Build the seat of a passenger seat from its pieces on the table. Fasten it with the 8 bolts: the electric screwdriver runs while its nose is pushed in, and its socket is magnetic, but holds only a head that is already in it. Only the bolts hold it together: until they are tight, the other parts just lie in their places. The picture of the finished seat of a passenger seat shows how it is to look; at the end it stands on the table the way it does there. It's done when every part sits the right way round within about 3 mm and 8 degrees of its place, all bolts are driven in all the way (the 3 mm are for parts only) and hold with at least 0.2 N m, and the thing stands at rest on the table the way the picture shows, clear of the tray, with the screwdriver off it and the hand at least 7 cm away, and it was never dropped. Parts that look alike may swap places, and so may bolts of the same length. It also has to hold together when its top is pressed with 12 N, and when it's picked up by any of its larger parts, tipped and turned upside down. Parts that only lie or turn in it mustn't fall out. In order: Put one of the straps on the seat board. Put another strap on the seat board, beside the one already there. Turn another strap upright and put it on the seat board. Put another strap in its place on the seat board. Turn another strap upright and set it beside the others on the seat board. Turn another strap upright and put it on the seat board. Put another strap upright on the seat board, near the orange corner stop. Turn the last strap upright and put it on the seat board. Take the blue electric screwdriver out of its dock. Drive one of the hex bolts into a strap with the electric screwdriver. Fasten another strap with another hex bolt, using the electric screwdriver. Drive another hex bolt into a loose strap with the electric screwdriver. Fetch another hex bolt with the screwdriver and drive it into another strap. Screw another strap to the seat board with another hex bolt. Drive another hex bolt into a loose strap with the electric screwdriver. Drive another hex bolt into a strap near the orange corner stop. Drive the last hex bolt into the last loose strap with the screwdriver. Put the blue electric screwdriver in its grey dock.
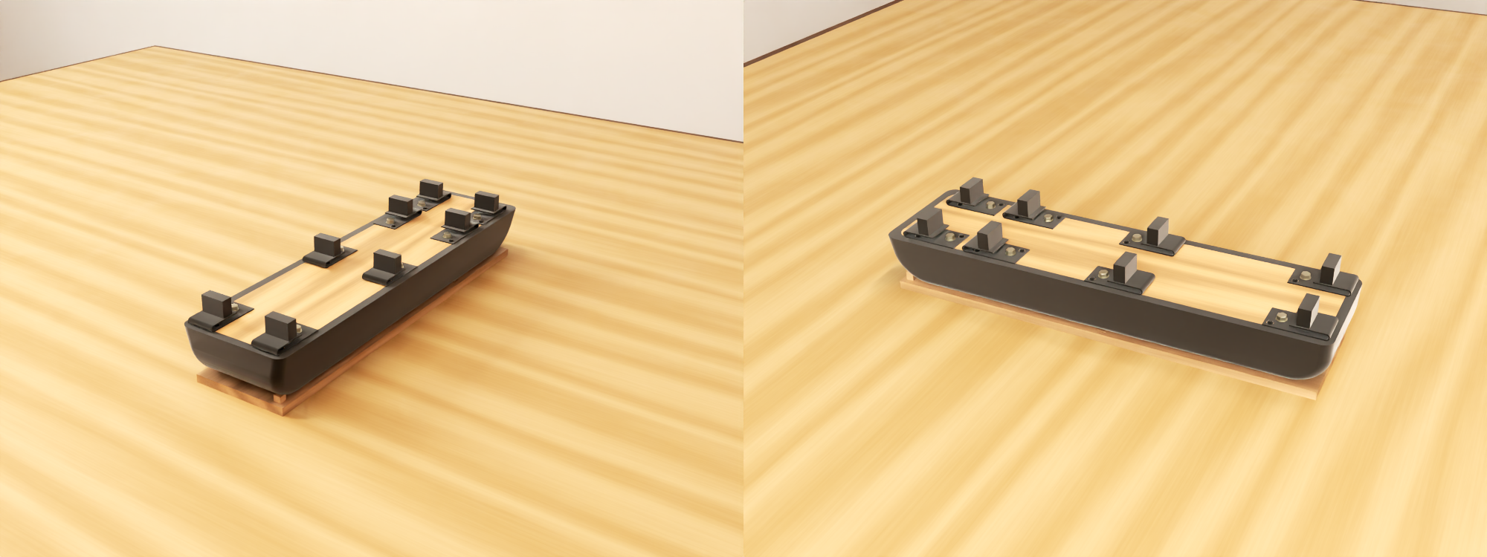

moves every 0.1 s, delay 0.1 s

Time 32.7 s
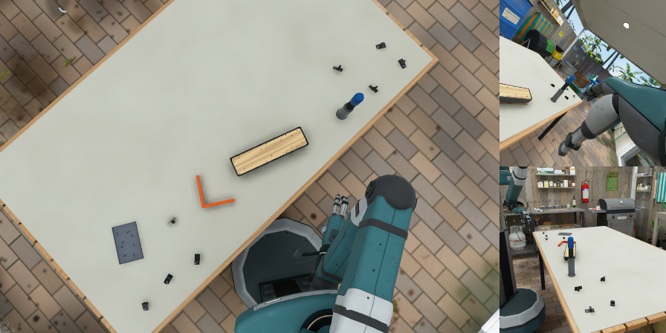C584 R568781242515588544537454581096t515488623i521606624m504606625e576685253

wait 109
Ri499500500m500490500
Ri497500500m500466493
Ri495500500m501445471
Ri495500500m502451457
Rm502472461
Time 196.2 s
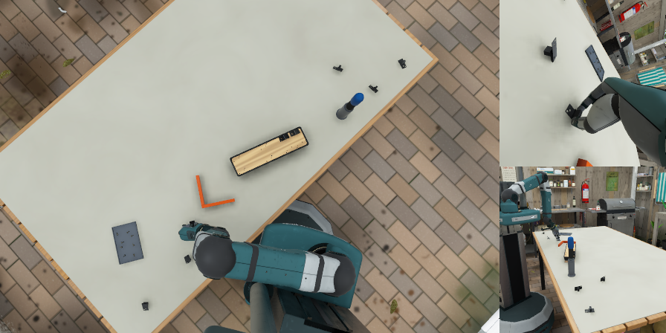C584 R445842229494594532402500481005t515532624i516560626m507545562e482703220

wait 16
R500499500
R500497500
R501495501t502512496
R503491506500502500500
R507487513500504500500t502511497
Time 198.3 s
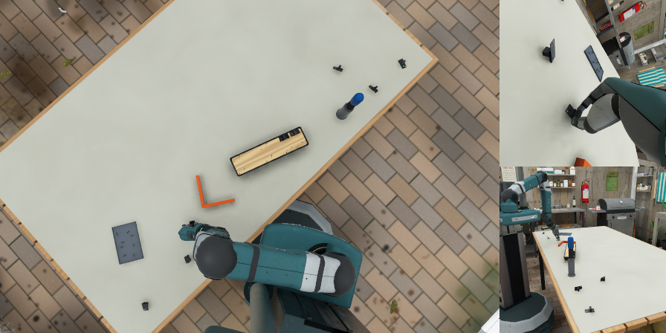C584 R446841229494594532402500481005t515532624i516560626m507545562e483702220

R513482523500507500500
R519480532500509500500
R523479539500512500500
R525479542500513500500
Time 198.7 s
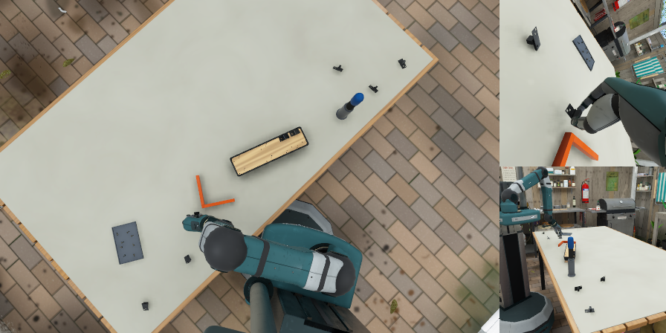C584 R452833240497595532400500492005t516532624i516560626m507545562e488695225

R525478543500513500500
R525478543500514500500
R528481542500514500500
R532485542500514500500t501512497
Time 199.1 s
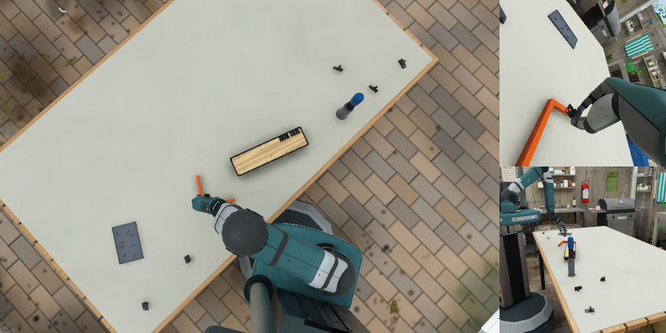C584 R462824257503595531401499512005t516532624i516560626m507545562e498687235

R537490541500515500500
R541493539500515500500
R545494537501515500500
R546494536501515500500
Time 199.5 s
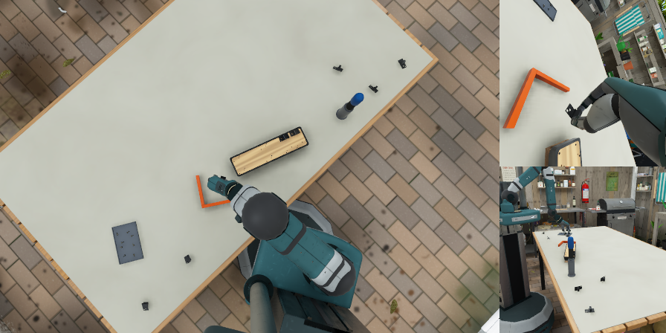C584 R478820273509595529406499533005t516532625i516560626m507545562e509682243

R546494536500516500500
R546494536500516500500
R547495534500516500500
R547497532501516500500t500511497
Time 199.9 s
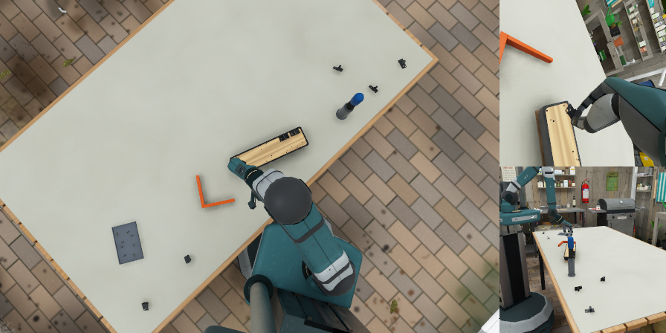C584 R497817288515595526416498554005t516532625i516560626m507545562e521679251

R548502528501515500500
R549507523500515500500
R550510518500515500500
R551511516501514500500t501511497
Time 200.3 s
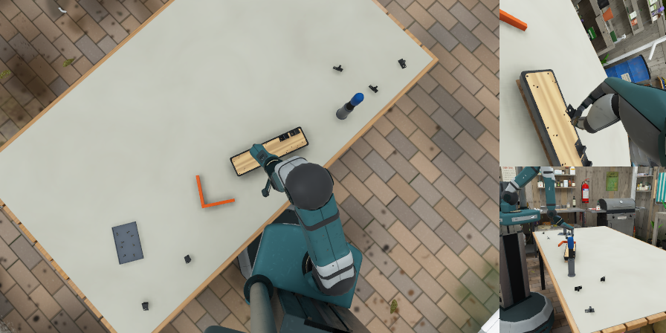C584 R517819298519596522430497572005t515532625i516560626m507545562e532680259

R551511516501514500500
R550511516500514500500
R546511514500513500500
R539509512501511500500
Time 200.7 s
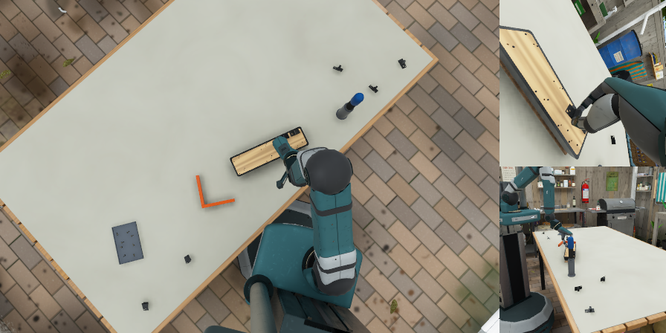C584 R537823304523596518447497584005t515532625i516560626m507545562e543684267

R529507509501508500500
R518504506500505500500
R509502502
hold
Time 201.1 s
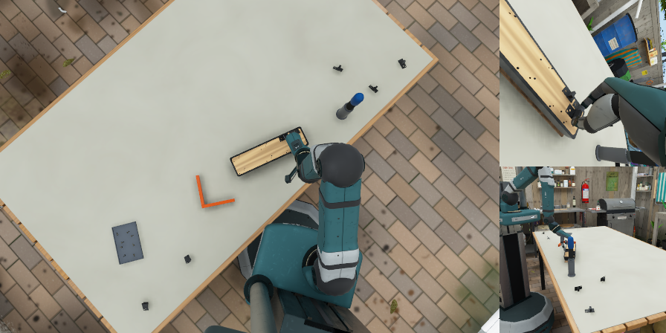C584 R547826308524596516456496590005t515532625i516560626m507545562e550687270

R502500500
hold
hold
hold
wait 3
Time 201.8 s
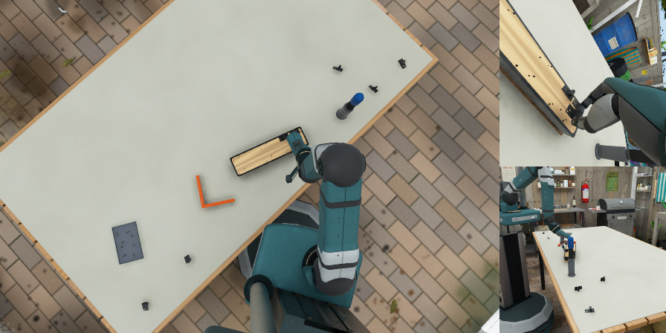C584 R548826307525596516456496590005t515532625i516560626m507545562e551687271

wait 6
Rt502511497
hold
hold
hold
hold
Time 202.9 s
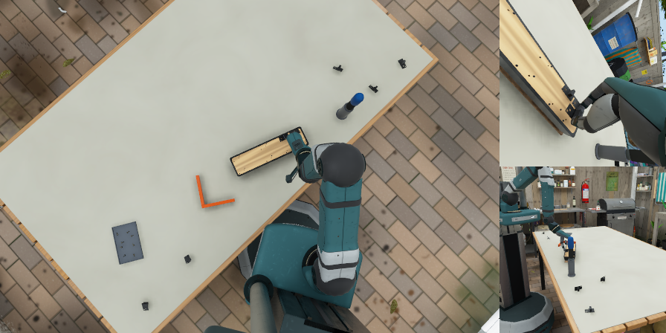C584 R548826307525596516456496590005t516532625i516560626m507545562e551687271

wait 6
Rt501511496
hold
hold
Rt500511497
hold
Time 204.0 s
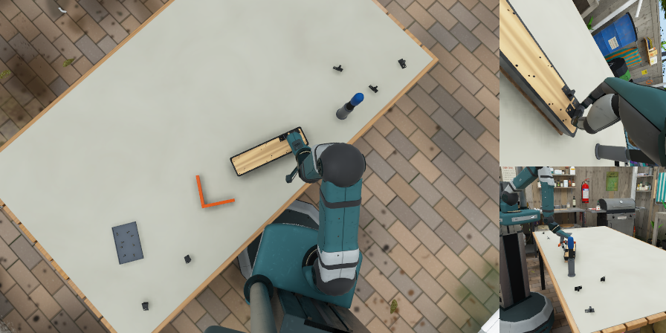C584 R548826307525596516456496590005t516532624i516560626m507545562e551687271

hold
hold
Rt501511497
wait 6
R502501500500500500500
R505503501500501500500
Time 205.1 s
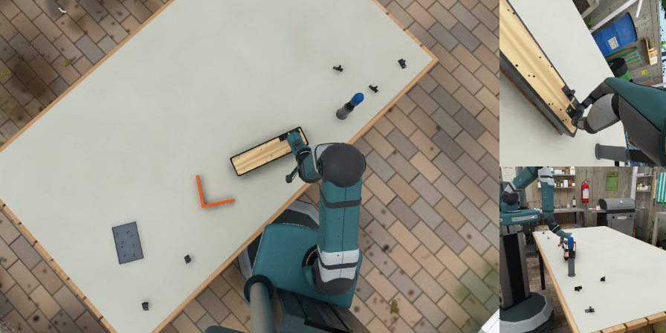C584 R548826307525596516456496590005t515532624i516560626m507545562e551687271

R508505502500503500500
R511507502500503500500
R511509501500503500500
R508509501
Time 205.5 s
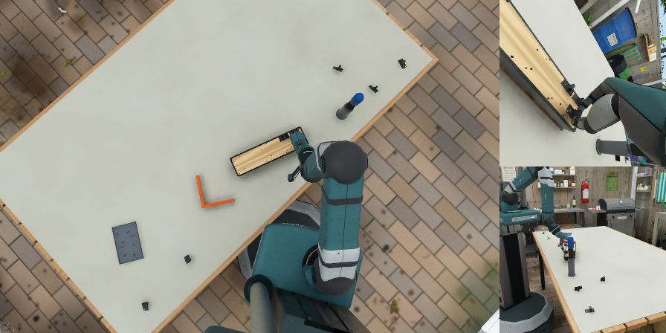C584 R551828308525596515459497591005t515532624i516560626m507545562e553689272

R504507501500501500500
R502506500t502511497
R501505500
R501504500
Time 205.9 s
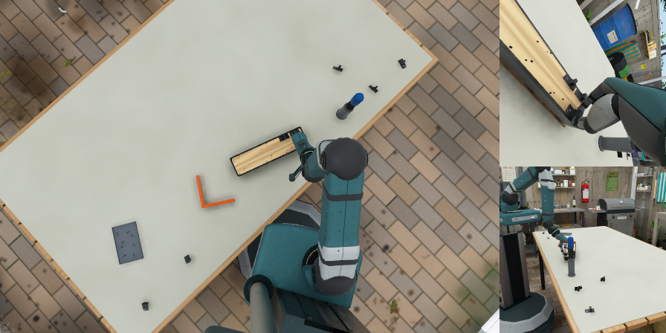C584 R553831308526596515460497592005t515532624i516560626m507545562e554693274

Rt501511497
R501503500
hold
hold
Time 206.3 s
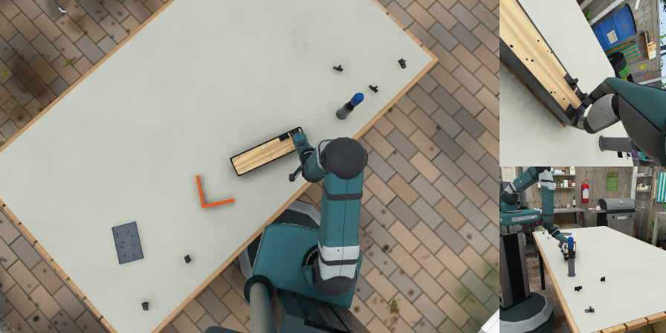C584 R553832308526596515460496592005t516532624i516560626m507545562e554693275

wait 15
Rt500506499i501494498
R501502500t500501500i500499500
R501501500t500498500i500502500
R501500499t500496500i499504500
R501498500t500499500i500501500
R500496500t500498500i500502500
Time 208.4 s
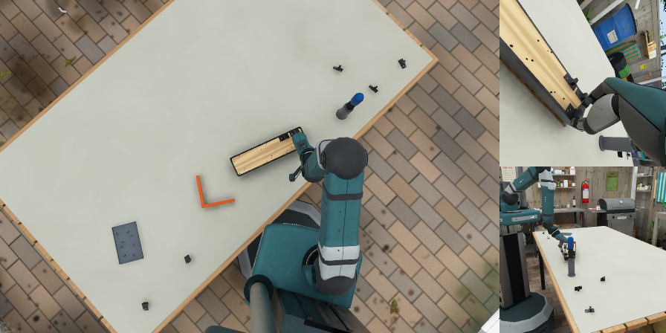C584 R553832308526596515460497592009t515529625i515563626m507545562e554693275

R500493500t500495500i500507500m500499503
R500490500m500499504
R500488500m500499508
R500490500m500499507
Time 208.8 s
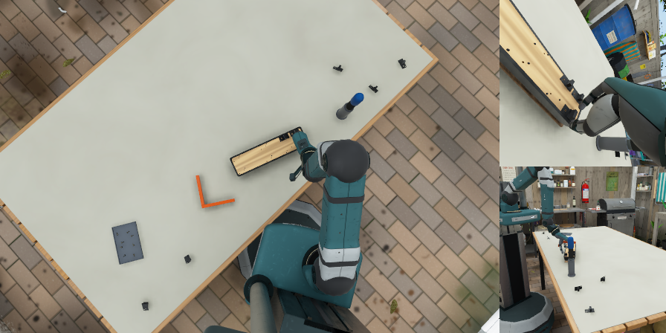C584 R553828308526596515460497592016t515525625i515569626m507544566e555690273

R500493500m500500506
Rm500500504
hold
hold
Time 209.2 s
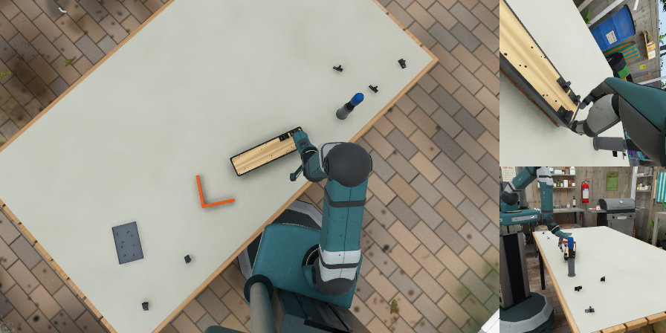C584 R553826308526596515460497592017t515524624i515570626m507543573e555687271

hold
hold
hold
Rm500500501
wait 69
B500500497
R504500500500501500500 B500500488
R512500500500503500500 B500500473
R520500499500505500500 B500500459
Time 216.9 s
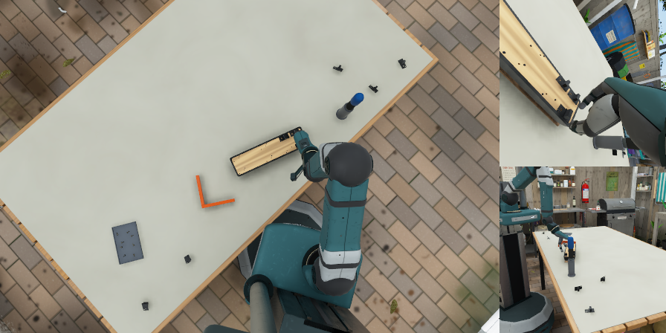C584 R555826308526596514462497592017t515524625i515570626m507543574e556687271

R524500498500506500500 B500500446
R523500497500506500500 B500500437
R521500496500505500500 B500500430
R517500496500504500500 B500500427
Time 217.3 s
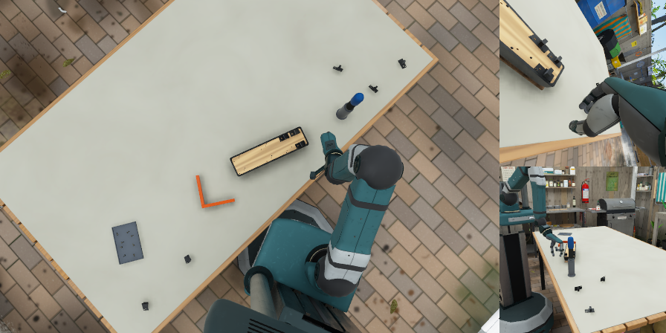C584 R582826305529596508485497599017t515524625i515570626m507543574e574687269

R511500496500503500500 B500500427
R505500497 B500500430
R500500500 B500500436
R495500503500498500500 B500500445
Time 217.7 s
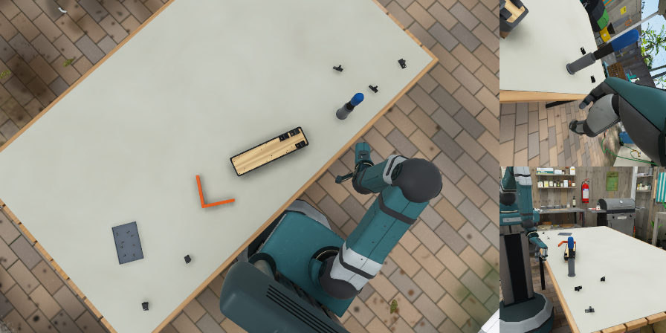C584 R611826294530596500511497599017t515524625i515570626m507543574e594687261

R490499506500496500500 B500500457
R485499509500495500500 B500500471
R481500512500494500500 B500500486
R479500513501494500500 B502500497
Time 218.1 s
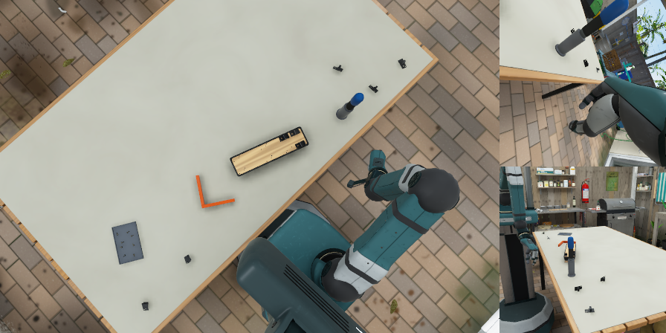C584 R621826288530596497519497598017t515524625i515570626m507543574e600687257

R481500511501494500500 B508500501
R486500508500496500500 B516500501
R493501505 B523500500
R497501503 B530500500
